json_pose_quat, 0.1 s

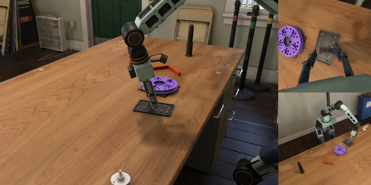R 534 99 52, -12 -33 -94, -64 74 -18, 67. Base. Camera 156 946 509, 41 -81 -42, -89 -46 1
{"arm": {"position": [0.534, 0.099, 0.052], "rotation": [0.112, 0.330, -0.927, 0.140], "gripper": 0.067}, "base": [0.000, 0.000, 0.000]}

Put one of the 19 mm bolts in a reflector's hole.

{"arm": {"position": [0.538, 0.104, 0.052], "rotation": [0.153, 0.415, -0.876, 0.191], "gripper": 0.037}}
